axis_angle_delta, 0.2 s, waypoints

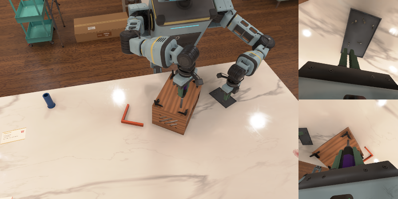R 604 -141 314, 0 1 -100, 56 -83 -1, 29. L 484 200 56, -1 0 -100, -42 91 1, 8. Base. Camera 1256 -431 1082, -63 13 -76, 20 98 -1

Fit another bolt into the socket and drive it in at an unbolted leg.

right position: 0.2 -0.2 -0.4; rotation: -0.84 -0.08 -0.54 0.9; gripper: 0.0
left rotation: -0.92 0.10 0.38 1.0; gripper: 0.9
base: -0.1 0.0 0.0
